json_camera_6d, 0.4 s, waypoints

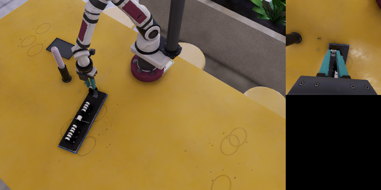R -241 -43 1256, 1 52 86, 93 31 -19, 18. Camera 1875, 0 -52 -85
{"arm": {"position": [-0.241, -0.043, 1.256], "rotation": [0.360, -0.800, 0.481, 0.933, 0.305, -0.190], "gripper": 0.018}}

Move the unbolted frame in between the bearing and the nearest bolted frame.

{"arm": {"position": [-0.240, -0.066, 1.217], "rotation": [0.360, -0.799, 0.481, 0.933, 0.306, -0.190], "gripper": 0.000}}
